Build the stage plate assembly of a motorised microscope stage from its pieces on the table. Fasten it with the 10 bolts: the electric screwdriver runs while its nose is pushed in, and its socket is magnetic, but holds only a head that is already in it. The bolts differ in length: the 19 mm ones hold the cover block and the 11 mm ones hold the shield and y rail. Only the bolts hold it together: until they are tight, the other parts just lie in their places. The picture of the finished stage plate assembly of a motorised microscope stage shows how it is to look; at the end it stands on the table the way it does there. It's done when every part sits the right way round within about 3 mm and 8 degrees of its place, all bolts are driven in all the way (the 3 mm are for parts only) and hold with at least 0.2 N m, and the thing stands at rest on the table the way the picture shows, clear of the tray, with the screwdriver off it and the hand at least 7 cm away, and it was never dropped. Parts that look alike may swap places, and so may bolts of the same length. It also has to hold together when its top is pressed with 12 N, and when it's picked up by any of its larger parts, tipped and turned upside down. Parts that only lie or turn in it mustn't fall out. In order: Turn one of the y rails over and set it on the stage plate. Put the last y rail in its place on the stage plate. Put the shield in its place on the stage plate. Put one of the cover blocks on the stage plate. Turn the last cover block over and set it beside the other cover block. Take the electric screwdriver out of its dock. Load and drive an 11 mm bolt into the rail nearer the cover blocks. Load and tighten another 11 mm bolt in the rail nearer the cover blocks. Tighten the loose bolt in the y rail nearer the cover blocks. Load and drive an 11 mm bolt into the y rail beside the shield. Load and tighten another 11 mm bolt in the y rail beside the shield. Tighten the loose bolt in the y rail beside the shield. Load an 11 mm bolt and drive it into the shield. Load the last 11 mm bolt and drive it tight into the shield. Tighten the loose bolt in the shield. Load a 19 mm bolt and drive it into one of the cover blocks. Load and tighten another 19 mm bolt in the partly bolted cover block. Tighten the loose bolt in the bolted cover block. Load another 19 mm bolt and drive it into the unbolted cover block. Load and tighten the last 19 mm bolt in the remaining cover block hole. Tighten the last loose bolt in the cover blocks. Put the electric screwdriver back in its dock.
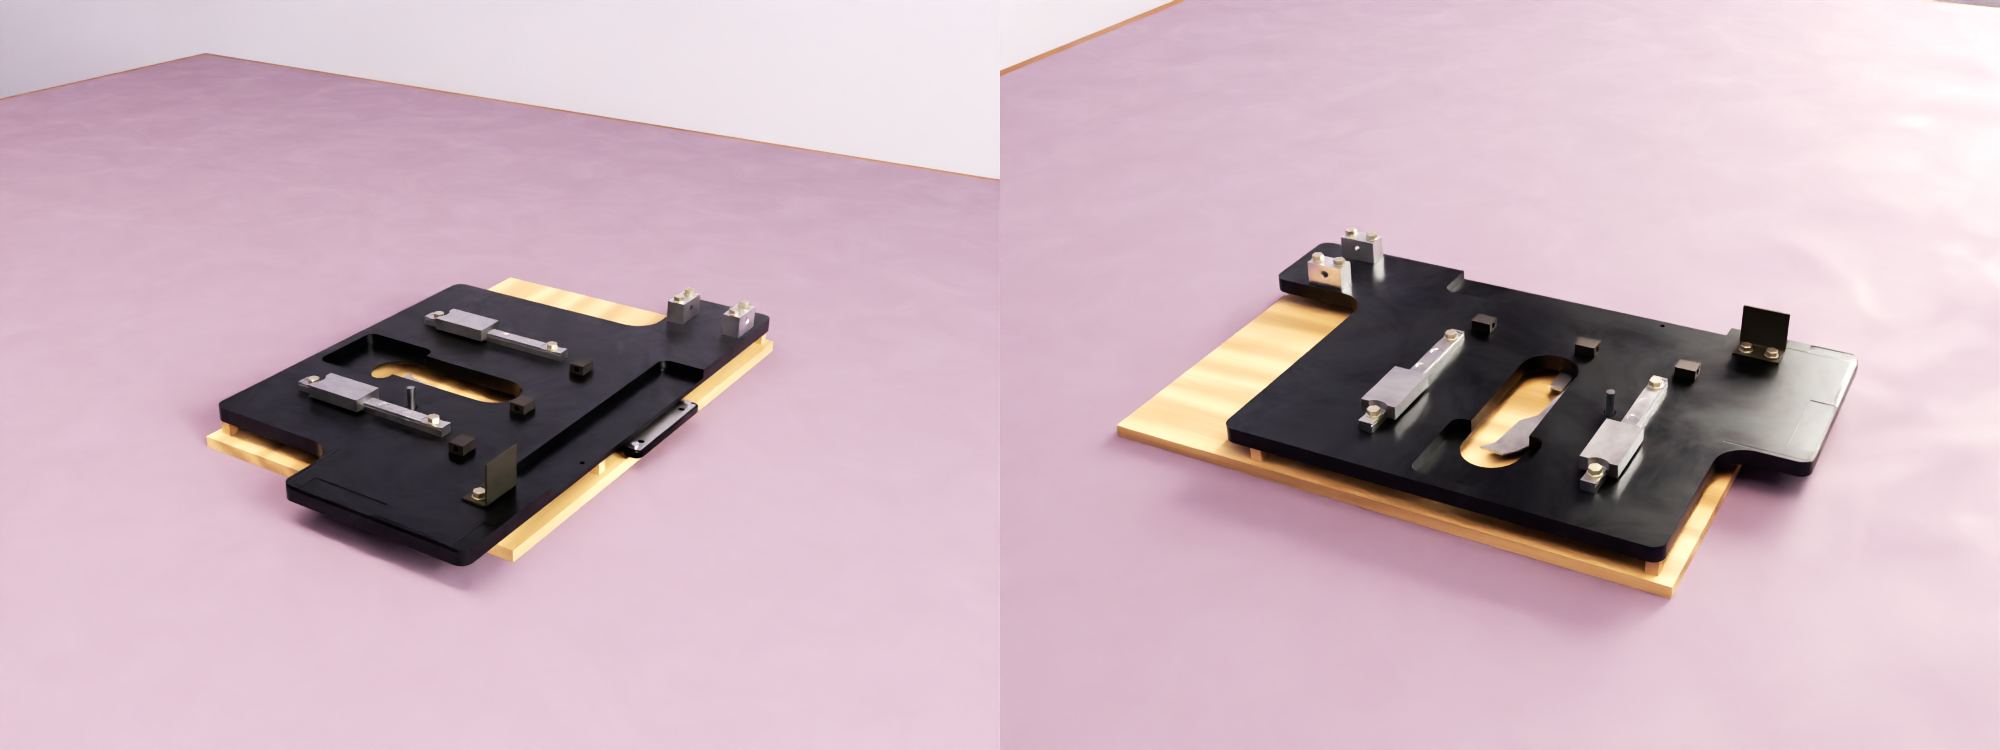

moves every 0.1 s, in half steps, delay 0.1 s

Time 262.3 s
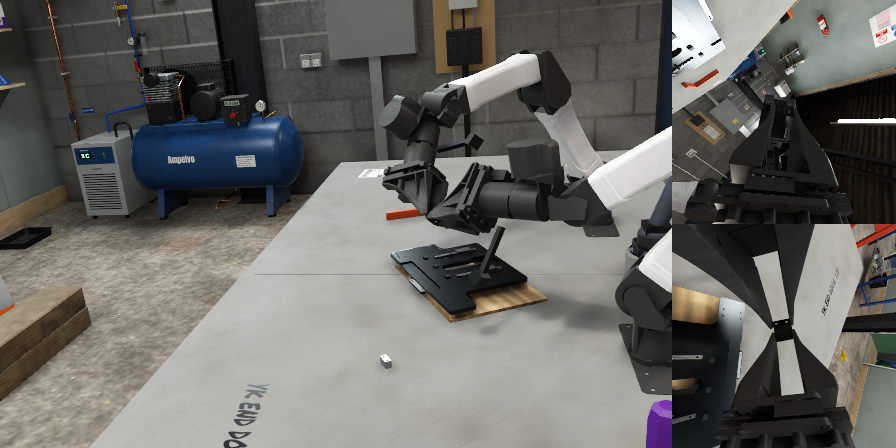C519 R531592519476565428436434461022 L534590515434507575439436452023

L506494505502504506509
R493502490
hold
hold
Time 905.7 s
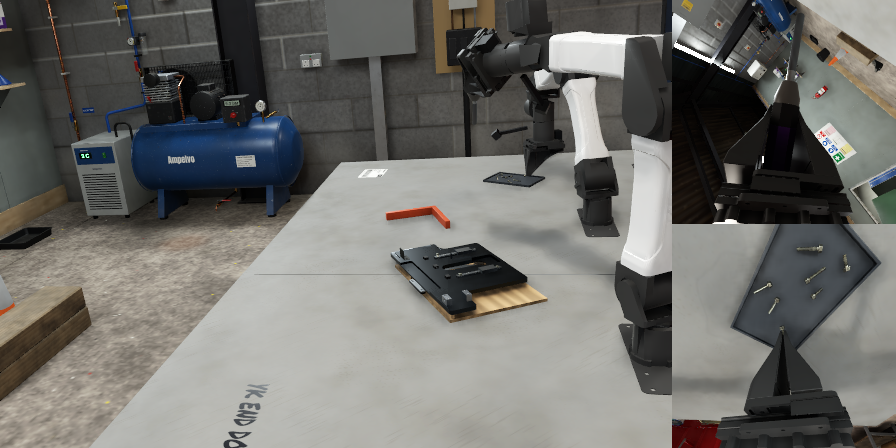C519 R624631707499600498502502600002 L563541578448510585438564454030

R510522497
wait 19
R507524496
R505528496496502499500
hold
R507530496
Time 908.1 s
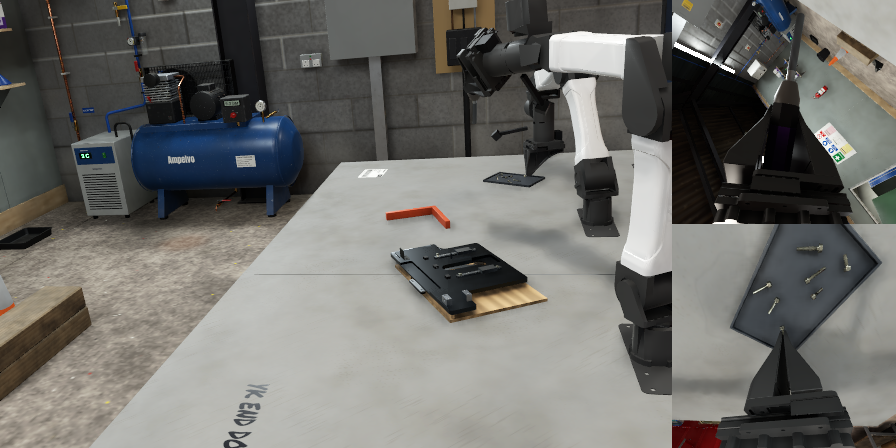C519 R624631707499600498502502600002 L563541577448509585438564454030

R508530498
R508530498
hold
hold
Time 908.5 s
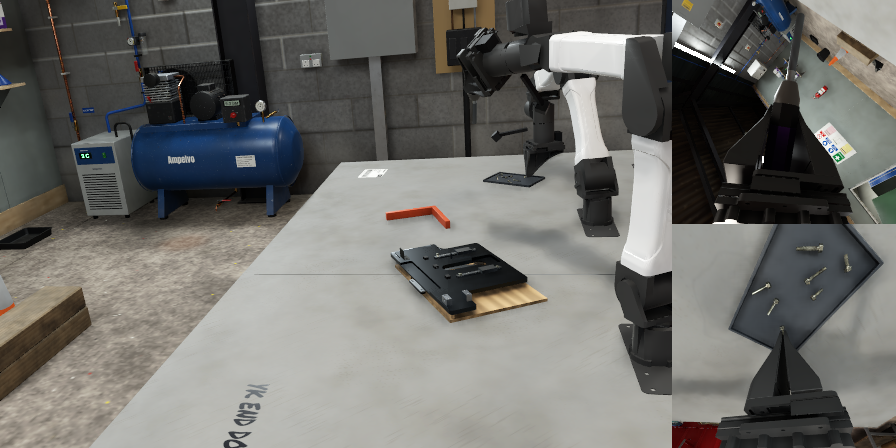C519 R624632707499600498502502600002 L563541577448509585438564454030

hold
hold
R509524495
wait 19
R503522495
R499520496494500502500
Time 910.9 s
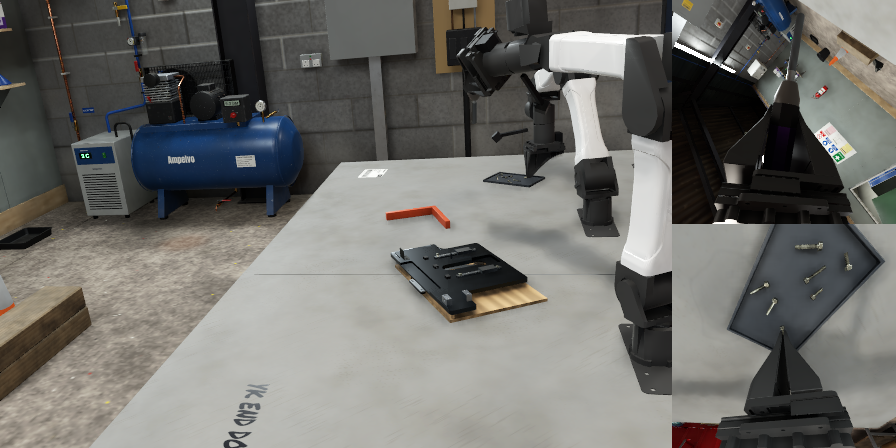C519 R625632707499600498502502600002 L563541577448509585438564454030

R498520494
R498522494494500500514
R500522494494500500507 L507414481
hold
R501520496494500500497
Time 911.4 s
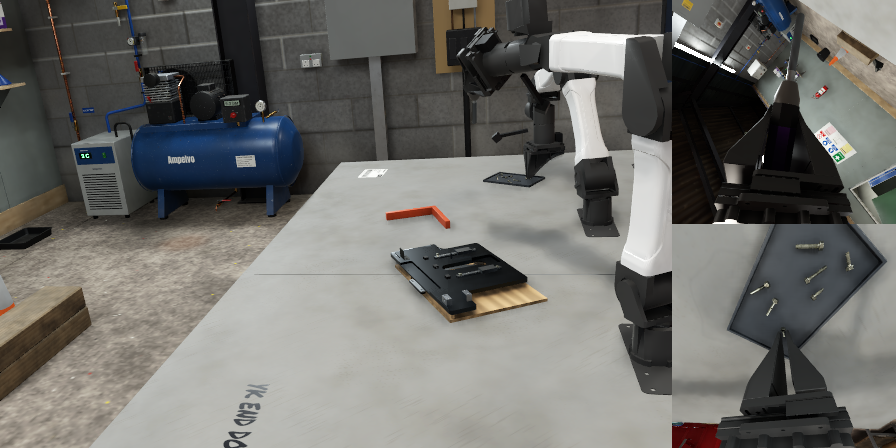C519 R624633707498600498502502600007 L563541577448509585438564454030

hold
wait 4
R501520496494500502505
hold
hold
